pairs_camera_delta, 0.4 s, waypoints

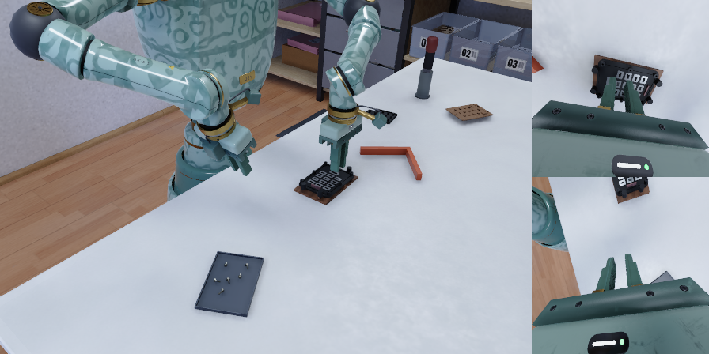R -51 -21 1016, 28 58 77, 75 37 -55, 18. L 170 -31 1177, 1 83 55, -63 43 -65, 16. Base. Camera 1446, 0 -83 -55

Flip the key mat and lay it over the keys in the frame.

R: position x=+0 y=+0 z=+0 | L: position x=+2 y=-5 z=+0 rotation rx=+0.1 ry=+0.4 rz=+0.3
